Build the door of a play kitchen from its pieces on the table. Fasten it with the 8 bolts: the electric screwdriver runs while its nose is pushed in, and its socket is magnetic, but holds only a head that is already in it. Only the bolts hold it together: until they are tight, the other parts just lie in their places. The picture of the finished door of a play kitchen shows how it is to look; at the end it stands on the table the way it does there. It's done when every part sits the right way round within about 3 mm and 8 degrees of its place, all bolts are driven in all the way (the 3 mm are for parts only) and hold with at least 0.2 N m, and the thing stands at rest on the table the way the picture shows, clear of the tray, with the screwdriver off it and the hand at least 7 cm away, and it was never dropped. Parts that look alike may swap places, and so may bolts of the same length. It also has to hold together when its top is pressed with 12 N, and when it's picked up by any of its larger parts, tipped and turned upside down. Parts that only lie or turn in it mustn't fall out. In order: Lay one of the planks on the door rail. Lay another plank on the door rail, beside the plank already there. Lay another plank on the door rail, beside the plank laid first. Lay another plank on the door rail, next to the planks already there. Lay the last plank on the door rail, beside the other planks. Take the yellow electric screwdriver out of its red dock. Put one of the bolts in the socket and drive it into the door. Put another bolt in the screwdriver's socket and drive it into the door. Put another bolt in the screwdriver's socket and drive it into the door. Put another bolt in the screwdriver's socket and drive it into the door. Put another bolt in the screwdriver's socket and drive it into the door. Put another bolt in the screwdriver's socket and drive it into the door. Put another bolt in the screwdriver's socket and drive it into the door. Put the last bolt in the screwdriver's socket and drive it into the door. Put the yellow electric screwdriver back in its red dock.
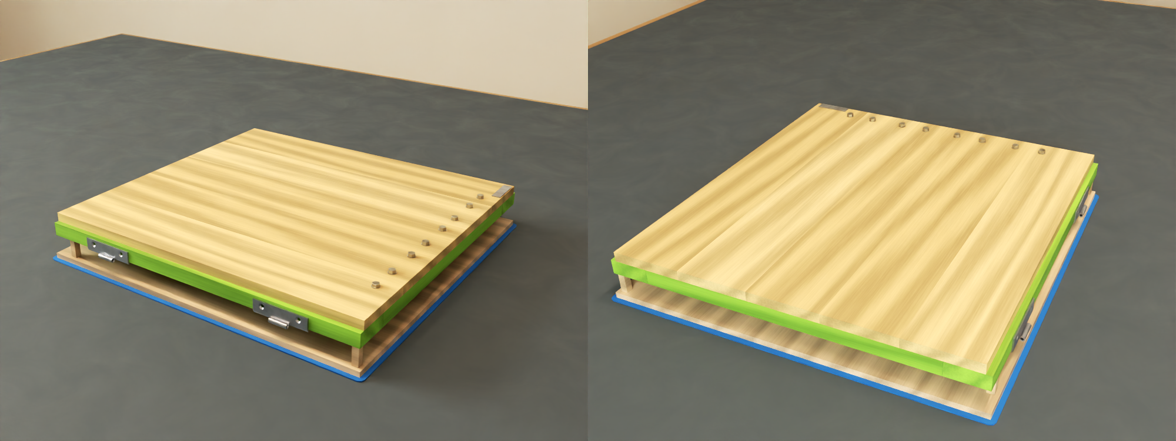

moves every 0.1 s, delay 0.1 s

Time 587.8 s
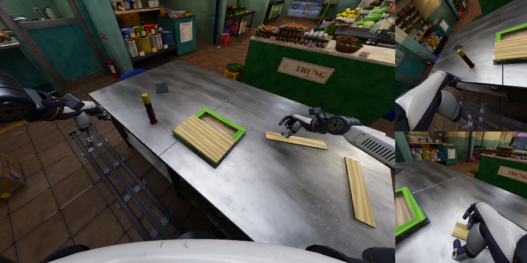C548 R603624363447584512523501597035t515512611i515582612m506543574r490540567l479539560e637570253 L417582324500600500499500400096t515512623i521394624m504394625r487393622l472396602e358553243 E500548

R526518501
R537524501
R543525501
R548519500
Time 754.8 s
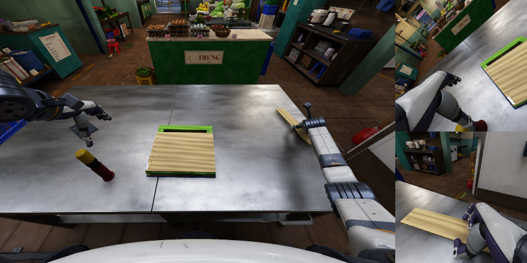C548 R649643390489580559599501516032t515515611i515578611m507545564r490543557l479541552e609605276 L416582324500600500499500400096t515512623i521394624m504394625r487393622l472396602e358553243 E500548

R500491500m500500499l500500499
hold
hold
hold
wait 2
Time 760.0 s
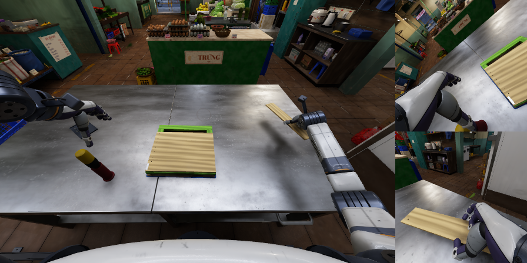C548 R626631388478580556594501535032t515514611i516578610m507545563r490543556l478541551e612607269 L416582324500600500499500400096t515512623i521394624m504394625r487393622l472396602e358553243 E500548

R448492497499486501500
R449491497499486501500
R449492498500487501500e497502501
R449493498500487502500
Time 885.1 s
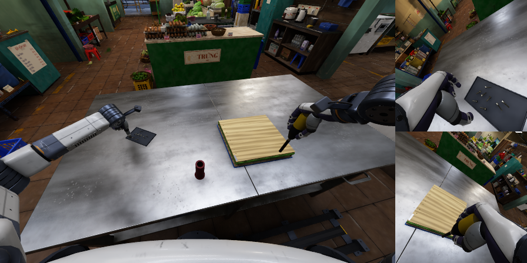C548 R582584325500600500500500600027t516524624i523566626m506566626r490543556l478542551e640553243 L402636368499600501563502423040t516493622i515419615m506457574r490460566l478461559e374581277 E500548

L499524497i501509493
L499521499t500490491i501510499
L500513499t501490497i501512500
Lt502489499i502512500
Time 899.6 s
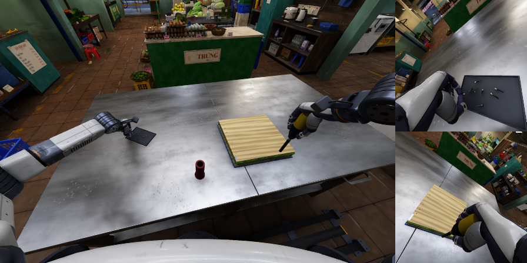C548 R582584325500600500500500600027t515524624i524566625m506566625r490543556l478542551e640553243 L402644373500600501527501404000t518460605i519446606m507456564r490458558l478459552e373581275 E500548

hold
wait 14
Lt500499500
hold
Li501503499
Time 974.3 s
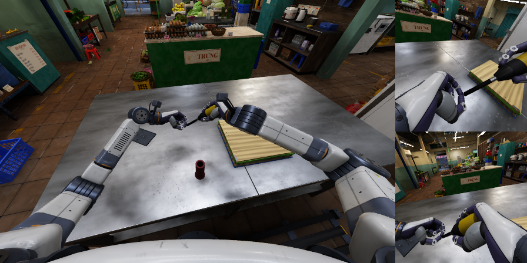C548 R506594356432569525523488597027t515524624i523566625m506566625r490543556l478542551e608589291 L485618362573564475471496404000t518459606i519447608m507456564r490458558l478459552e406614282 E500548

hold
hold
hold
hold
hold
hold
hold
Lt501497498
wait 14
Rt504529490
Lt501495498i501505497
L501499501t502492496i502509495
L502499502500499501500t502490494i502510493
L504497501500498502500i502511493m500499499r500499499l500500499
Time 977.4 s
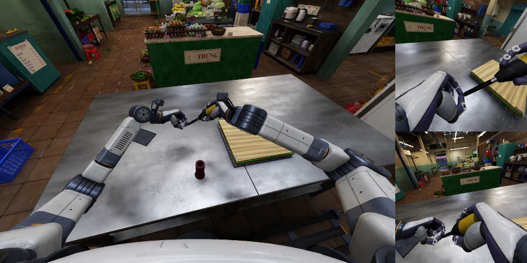C548 R506594356432569525523487596027t515524624i523566625m506566625r490543556l478542551e608589291 L486618363570568477475494403000t518459607i519447608m507455563r490457557l478458551e406613284 E500548

L503496499498496507500
hold
L503497499500500500500
L503499499501502495500
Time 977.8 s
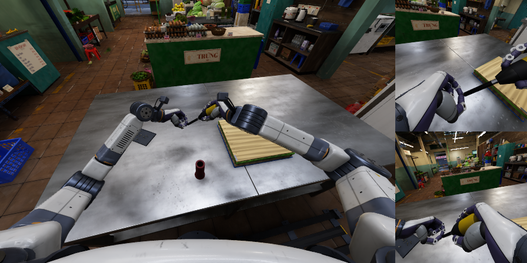C548 R506593356432569525523487596027t515524624i523566625m506566625r490543556l478542551e608589291 L486617363566572479480490403000t518459607i519447608m507455563r490457556l478458551e406611285 E500548

L502499499501504491500
L502499499502505489500
L503499500502505490500
L502500500
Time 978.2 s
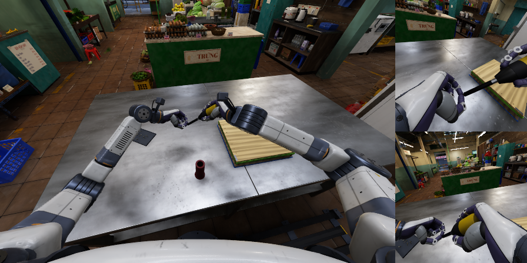C548 R506594356432569525523487596027t515524624i523566625m506566625r490543556l478542551e608589291 L486618363573564476474494404000t518459607i519447608m507455563r490457556l478458551e406614283 E500548

L501500500501501499500
L500500499
L501499499
hold
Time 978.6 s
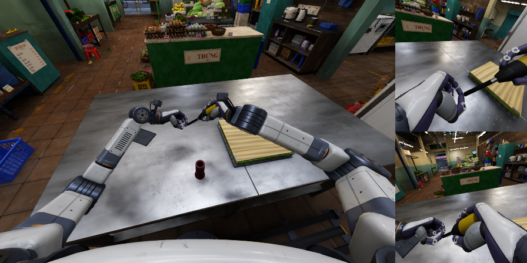C548 R506594356432569525523487596027t515524624i523566625m506566625r490543556l478542551e608589291 L486618363574563476472496404000t518459607i519447608m507455563r490457556l478458551e406614282 E500548

hold
Rm499488495
hold
hold
hold
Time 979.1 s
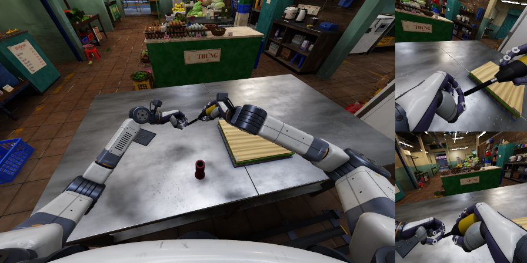C548 R506594356432569525523487596027t515524624i523566625m505566625r490543556l478542551e608589291 L486618363574563476472496404000t518459607i519447608m507455563r490457556l478458551e406614282 E500548

Lt502492495i502509494
L502499499t502494496i501507495
Lt502496497i501506496
L501500499t502497498i501505497
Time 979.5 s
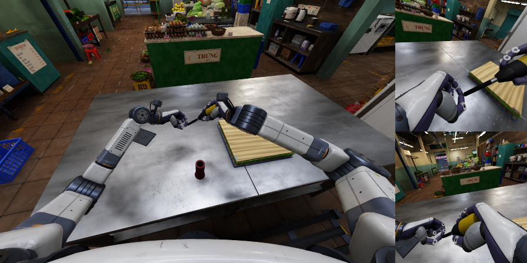C548 R506594356432569525523487596027t515524624i523566625m505566625r490543556l478542551e608589291 L486618363574563476472496404000t518459607i519447608m507455563r490457556l478458551e406614282 E500548

L500500499i501504498m500500501r500500501l501501501
L499501500t501497498m500501502
L498503500t501498499i501503499m500501503r500501502l501501502
L497504501m500501503r500501502l500501502
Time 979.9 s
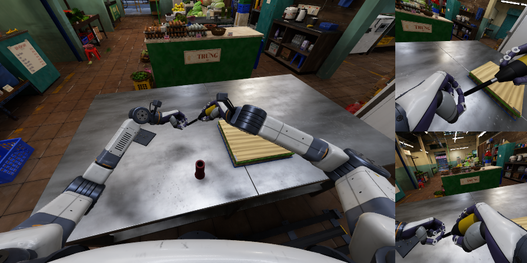C548 R506594356432569525523487597027t515524624i523566625m505566625r490543556l478542551e608589291 L485619363574563476472496404000t518460607i519447608m507456565r490458557l479459552e406614282 E500548

Rm501489496 L495505501i500502499m500500503r500501503l500501502
L494506502l500501502
Rt503529490 L494506502m500500502
L494506502t500498499r500500501l501500502
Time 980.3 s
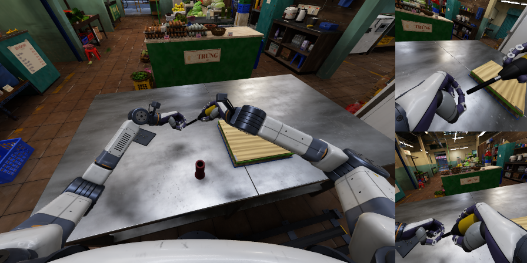C548 R506594356432569525523487596027t515524624i523566625m506566625r490543556l478542551e608589291 L483621364574563476472496404000t518460607i519447608m507456568r490458560l478460554e406615281 E500548

L495506502m500500502
Lr500501501
hold
hold
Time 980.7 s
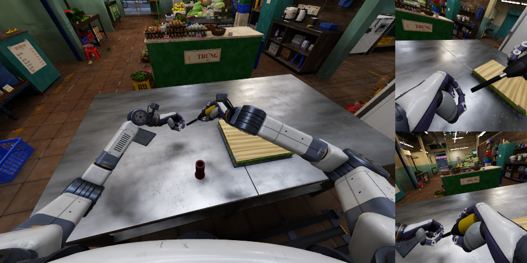C548 R506594356432569525523487596027t515524624i523566625m506566625r490543556l478542551e608589291 L482623365574563476472496404000t518460607i519447608m507456569r490459562l479460556e406615281 E500548

Lr500500501
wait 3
Lt500497498
L500498500t500496498i501504498m500500499r500499498l500500499
L500497500i501504497m500500497r500500497l500500498
L502496500
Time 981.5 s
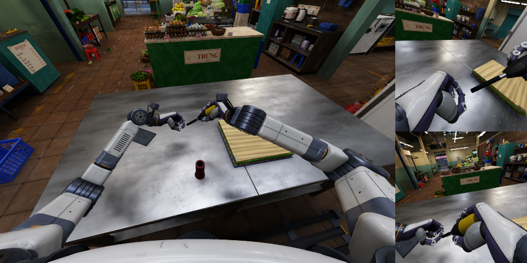C548 R506594356432569525523487596027t515524624i523566625m506566625r490543556l478542551e608589291 L482622365574563476472496404000t518460607i519447608m507456569r490459561l479460555e406615281 E500548

L503496499m500500497r499499498l500499498
L503497499r499499498
L502498499l500499498
Ri499487496
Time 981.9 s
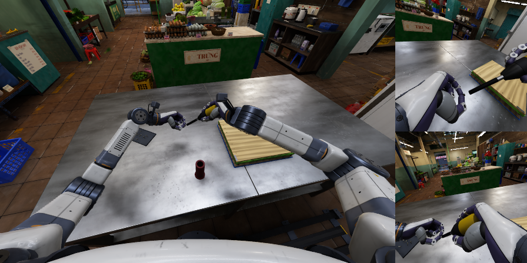C548 R506594356432569525523487596027t515524624i523566625m506566625r490543556l478542551e608589291 L483621365574563476472496404000t518460607i519447608m507456565r490458558l478459553e406614282 E500548

Lm500499499r500499499
Rm499488495 Lt500495497
hold
hold
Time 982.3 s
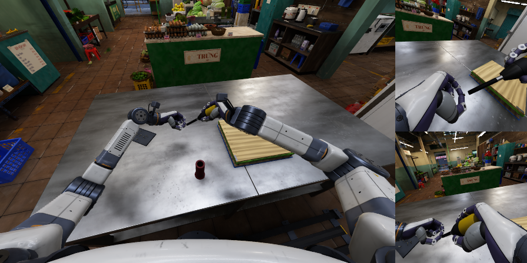C548 R506594356432569525523487596027t515524624i525566625m505566625r490543556l478542551e608589291 L483621364574563476472496404000t518460607i519447607m507455564r490457557l478459552e406614282 E500548

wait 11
Ri497486496
hold
Li500504498
hold
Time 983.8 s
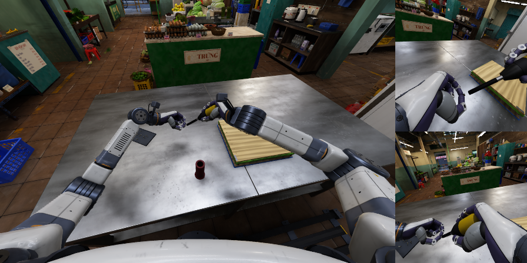C548 R506594356432569525523487596027t515524624i524566626m505566625r490543556l478542551e608589291 L483621364574563476472496404000t518460607i519447607m507455564r490457557l478459552e406614282 E500548

hold
Rm501489496
hold
hold
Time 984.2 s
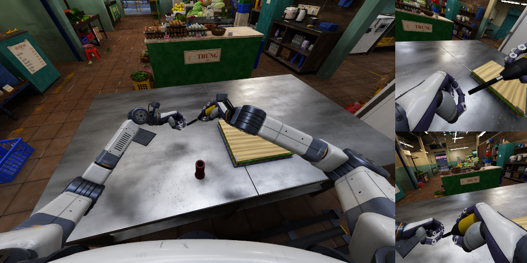C548 R506594356432569525523487596027t515524624i524566626m506566625r490543556l478542551e608589291 L483621364574563476472496404000t518460607i519447608m507455564r490457557l478459552e406614282 E500548

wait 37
Rt504529490
hold
hold
hold
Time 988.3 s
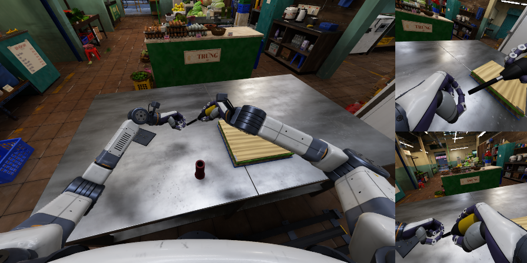C548 R506594356432569525523487596027t516524624i524566626m506566625r490543556l478542551e608589291 L483621364574563476472496404000t518460607i519447608m507455564r490457557l478459552e406614282 E500548

hold
hold
hold
hold
hold
hold
Rt503529490
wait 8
Li501503498
hold
hold
hold
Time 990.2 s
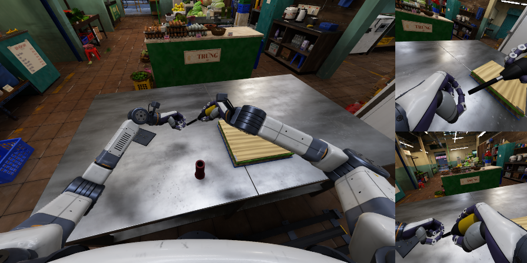C548 R506594356432569525523487596027t515524624i524566626m506566625r490543556l478542551e608589291 L483621364574563476472496404000t518459607i519447608m507455564r490457557l478459552e406614282 E500548

hold
hold
hold
hold
hold
hold
hold
Lt501495497
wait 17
L501498499
L501496498501500501500
L501495498
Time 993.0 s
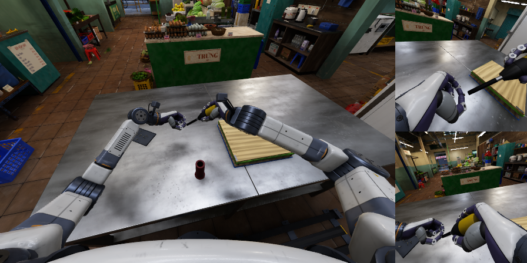C548 R506594356432569525523487596027t515524624i524566626m506566625r490543556l478542551e608589291 L483620364574563476472496404000t518459607i519447608m507455564r490457557l478459552e406614282 E500548

L500498499500500501500
hold
L500500499
hold
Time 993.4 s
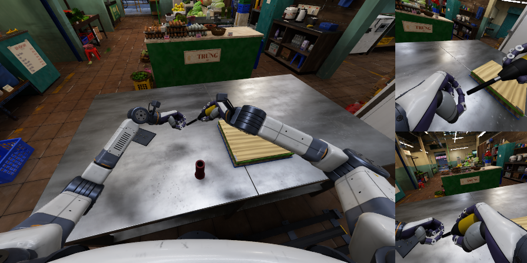C548 R506594356432569525523487596027t515524624i524566626m506566625r490543556l478542551e608589291 L484620364573564476472496404000t518459607i519447608m507455564r490457557l478459552e406614282 E500548

L500498499
L500499498
L500499496
L501499497
